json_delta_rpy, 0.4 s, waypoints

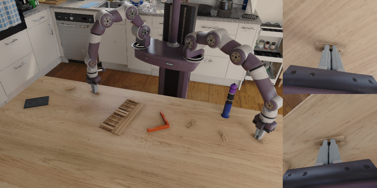R 385 -368 25, 0 -1 -100, 12 99 -1, 7. L 288 662 25, 0 0 -100, 51 86 0, 7. Base. Camera 1292 526 876, -70 -41 -58, -50 87 0

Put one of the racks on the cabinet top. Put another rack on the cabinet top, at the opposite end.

{"right": {"position": {"x": -0.7, "y": 21.9, "z": 38.6}, "rotation": {"roll": 0.6, "pitch": 0.5, "yaw": 16.3}, "grip": 0.00}, "left": {"position": {"x": 5.6, "y": -36.1, "z": 44.1}, "rotation": {"roll": 0.2, "pitch": -0.1, "yaw": -0.5}, "grip": 0.00}, "base": {"forward": 0.1, "left": -0.1, "turn_left": 0.0}}
